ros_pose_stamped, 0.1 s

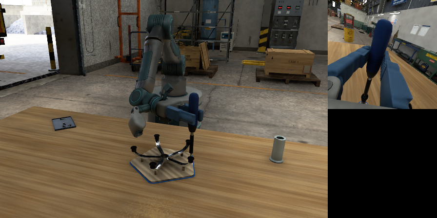R 776 269 974, 50 87 1, 87 -50 0, 28. Base. Camera 1503 407 1265, -90 -28 -34, -31 95 1
pose: {position: {x: 0.7758, y: 0.2686, z: 0.9735}, orientation: {x: -0.609, y: -0.354, z: -0.614, w: 0.356}}
gripper: {position: 0.0280}
base: {forward: 0.0000, left: 0.0000, turn_left: 0.000}

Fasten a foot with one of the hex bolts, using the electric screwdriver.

pose: {position: {x: 0.7757, y: 0.2686, z: 0.9741}, orientation: {x: -0.610, y: -0.353, z: -0.613, w: 0.356}}
gripper: {position: 0.0000}
base: {forward: -0.0001, left: 0.0000, turn_left: 0.000}
